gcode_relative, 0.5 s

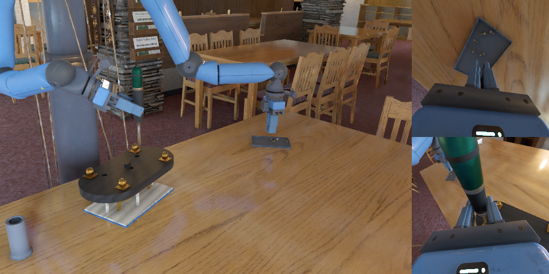R 367 41 237, 38 81 -46, 91 -42 1, 30. L 357 603 58, 1 -1 -100, 94 -34 1, 10. Base. Camera 1291 -403 573, -74 55 -38, 58 81 3

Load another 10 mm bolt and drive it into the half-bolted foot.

T1 G91 G1 X-6.8 Y4.0 Z0.0 A0.0 B0.0 C0.0 S0.0
T2 G91 G1 X0.2 Y0.1 Z0.6 A0.0 B0.0 C8.1 S10.1
